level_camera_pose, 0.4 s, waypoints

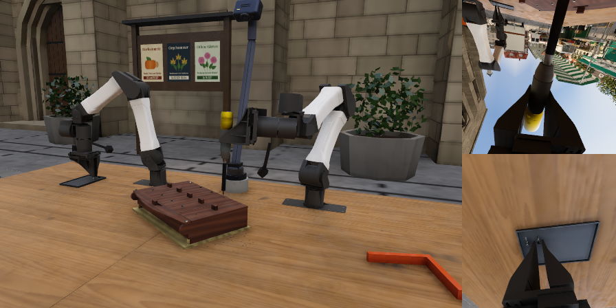R -551 341 1306, -4 100 0, -29 -1 -96, 12. L -18 137 916, -99 -5 12, -12 -5 -99, 29. Camera 368, 0 19 98, 100 -1 0
R362585576496600500471499404012 L496534479401495512488495401029

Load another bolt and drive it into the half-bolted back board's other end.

R364586576499600500471500404012 L496534479401495512488495401024
